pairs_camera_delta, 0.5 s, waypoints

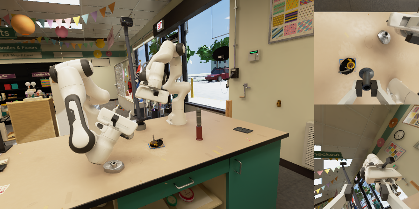R -171 28 820, 42 -87 25, 90 43 -1, 46. L -43 10 958, -19 97 -15, -94 -22 -24, 14. Camera 1227, -7 -98 -18

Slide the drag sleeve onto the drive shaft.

R: position x=-35 y=+6 z=-26 rotation rx=+0.0 ry=+0.0 rz=-0.2 | L: position x=+10 y=+90 z=+58 rotation rx=+15.9 ry=-22.8 rz=-12.1 grip=-14
